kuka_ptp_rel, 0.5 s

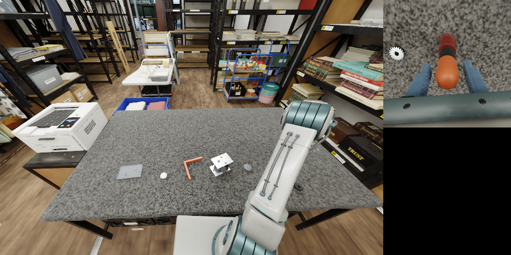R joints 31 44 -18 80 14 59 21, 505 -399 170, -1 0 -100, 95 31 -1, 50. Torso joints 505. Base. Camera 8 152 765, 75 2 -66, 3 -100 0

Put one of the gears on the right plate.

PTP_REL {A1 0.61, A2 -4.37, A3 -1.11, A4 -0.73, A5 -1.01, A6 4.88, A7 -0.02}
GRIP(78.7)
